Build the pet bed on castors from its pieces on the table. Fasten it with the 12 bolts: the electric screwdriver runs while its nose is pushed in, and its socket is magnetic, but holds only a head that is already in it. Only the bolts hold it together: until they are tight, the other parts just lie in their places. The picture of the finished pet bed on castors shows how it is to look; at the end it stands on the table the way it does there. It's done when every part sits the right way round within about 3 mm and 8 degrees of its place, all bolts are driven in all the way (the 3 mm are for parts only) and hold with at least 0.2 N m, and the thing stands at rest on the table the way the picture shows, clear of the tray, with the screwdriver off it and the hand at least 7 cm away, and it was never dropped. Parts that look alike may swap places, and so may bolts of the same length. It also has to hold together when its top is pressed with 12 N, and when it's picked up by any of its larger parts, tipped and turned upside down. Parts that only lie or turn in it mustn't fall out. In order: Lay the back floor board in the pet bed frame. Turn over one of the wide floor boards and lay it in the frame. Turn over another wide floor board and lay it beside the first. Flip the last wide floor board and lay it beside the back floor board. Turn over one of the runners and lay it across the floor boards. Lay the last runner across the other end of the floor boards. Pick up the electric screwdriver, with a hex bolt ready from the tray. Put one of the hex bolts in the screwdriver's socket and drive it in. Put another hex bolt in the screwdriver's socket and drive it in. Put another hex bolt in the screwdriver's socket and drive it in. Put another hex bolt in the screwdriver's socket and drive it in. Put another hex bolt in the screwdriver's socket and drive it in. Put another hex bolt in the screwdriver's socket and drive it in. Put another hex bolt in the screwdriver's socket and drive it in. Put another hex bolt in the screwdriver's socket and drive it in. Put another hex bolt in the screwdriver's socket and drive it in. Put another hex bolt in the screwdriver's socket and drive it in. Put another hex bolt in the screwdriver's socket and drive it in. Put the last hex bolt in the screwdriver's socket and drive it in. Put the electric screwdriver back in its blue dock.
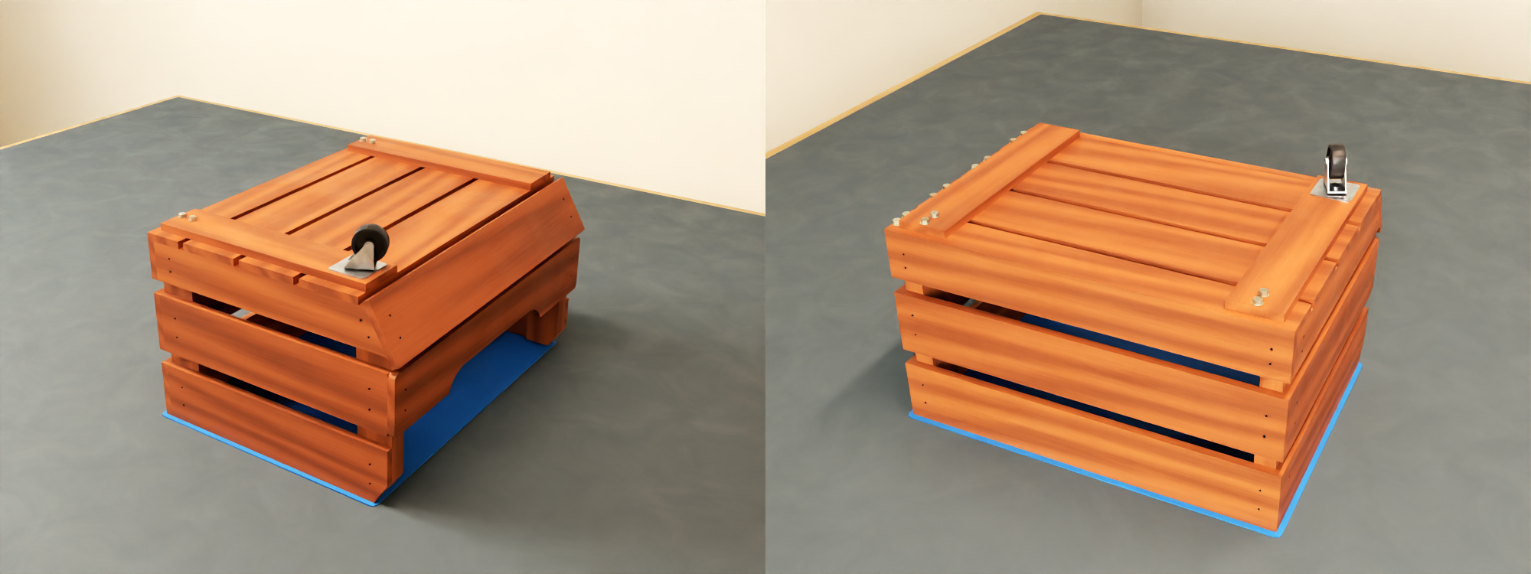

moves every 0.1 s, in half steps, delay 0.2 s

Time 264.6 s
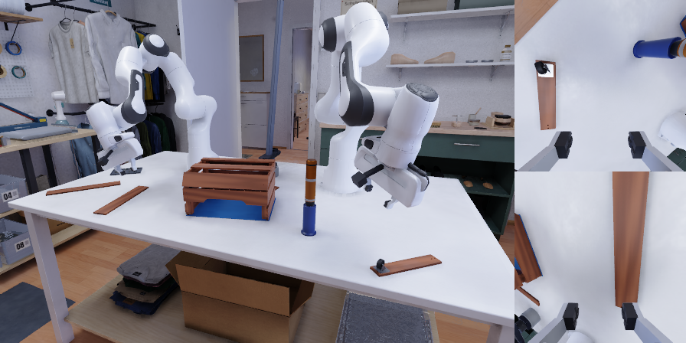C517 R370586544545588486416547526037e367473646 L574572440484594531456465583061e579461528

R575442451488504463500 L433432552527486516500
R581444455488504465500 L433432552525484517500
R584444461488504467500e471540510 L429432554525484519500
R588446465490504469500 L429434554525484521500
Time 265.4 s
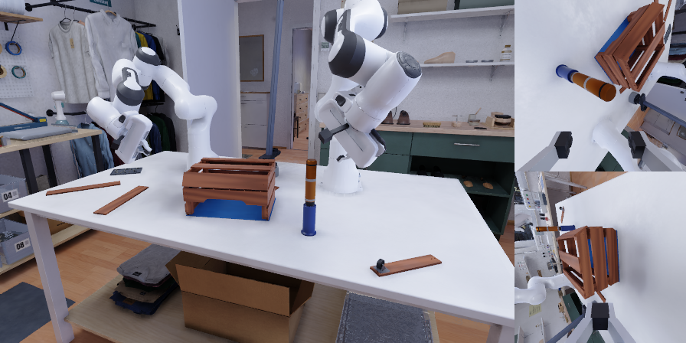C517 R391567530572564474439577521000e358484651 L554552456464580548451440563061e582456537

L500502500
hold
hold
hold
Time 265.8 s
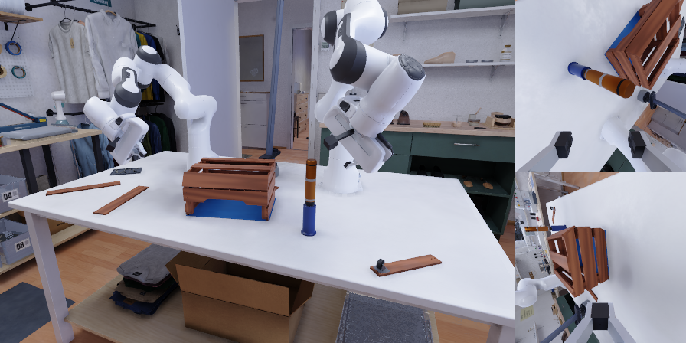C517 R391567530572564474439577521000e358485651 L554552456464580548452440564061e582456537

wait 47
R500500500500500500540
R494502504502500506540
R485506511505498514540
R469528522510496527540
R454556535515494541540e548438467
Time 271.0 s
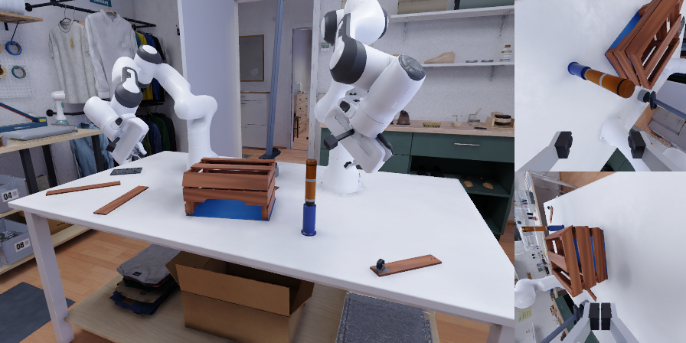C517 R390568532569568476436573522017e360482651 L554552456464580548452440563061e582456537

R446576541515492551531
R445582543515492553500
R445586543515492553500
R442586542515492553500
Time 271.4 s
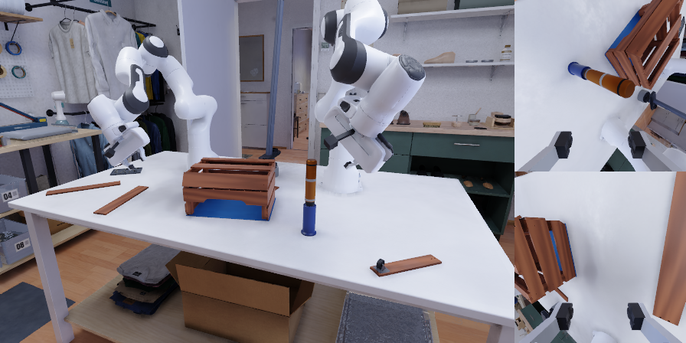C517 R379582540544589487414546524062e370470642 L554552456464580548452440564061e582456537

R444584539513492549500
R450578535511494545500
R464564526508496536500
R477546515503496524500
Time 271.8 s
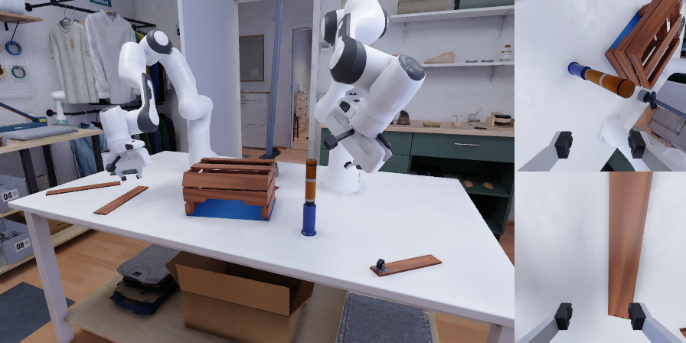C517 R367600548511599498403511522062e378465625 L554552456464580548452440564061e582456537

R489528509503498514500
hold
R500502498
hold
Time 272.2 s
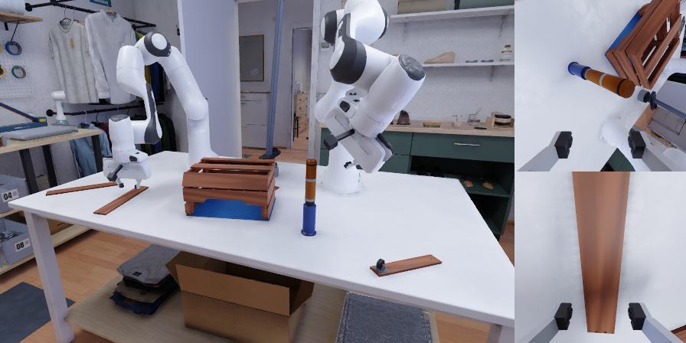C517 R364607550499600500402499521062e378467618 L554552456464580548452440564061e582456537

hold
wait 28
R500506498
R500514496
R500522494
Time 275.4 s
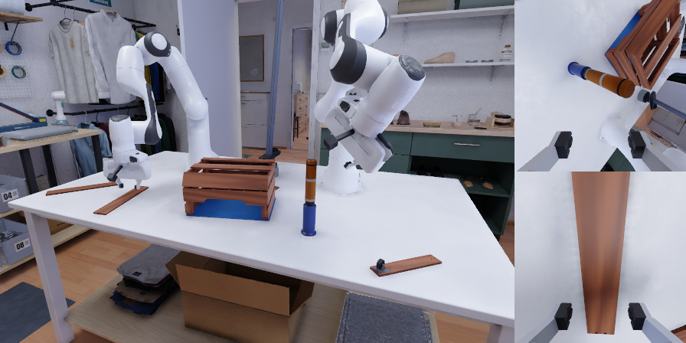C517 R364607550499600500402499521062e378467617 L554552456464580548452440563061e582456537

R498526494498500498500
R498524496
R500518498
R502512498
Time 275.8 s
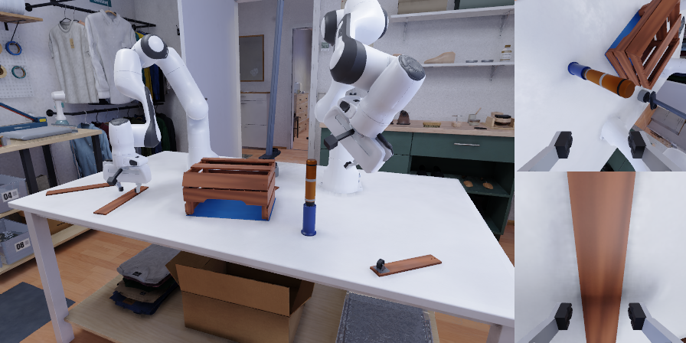C517 R364612549500600500402500521062e374471615 L554552456464580548452440564061e582456537

R500510500
R500506500
hold
hold
